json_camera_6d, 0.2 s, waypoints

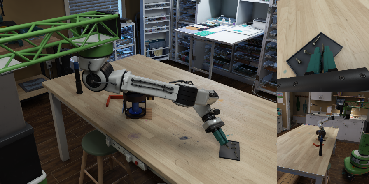R 421 247 1397, 43 81 -41, -84 19 -51, 11. Base. Camera 896, -2 -90 -44
{"arm": {"position": [0.421, 0.247, 1.397], "rotation": [0.338, -0.559, -0.757, -0.839, 0.186, -0.512], "gripper": 0.011}, "base": [0.000, 0.000, 0.000]}

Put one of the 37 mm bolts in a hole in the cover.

{"arm": {"position": [0.398, 0.217, 1.406], "rotation": [0.526, -0.537, -0.660, -0.748, 0.078, -0.659], "gripper": 0.000}, "base": [0.000, 0.000, 0.000]}
